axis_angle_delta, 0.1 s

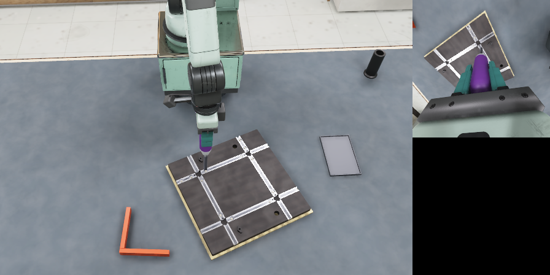R 370 1 199, 0 0 -100, -100 -4 0, 34. Camera 1001 -31 1071, -58 3 -81, 5 100 0

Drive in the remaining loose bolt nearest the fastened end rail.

position: 0.0 -0.1 -0.4; rotation: -0.68 -0.68 -0.28 0.2; gripper: 2.5
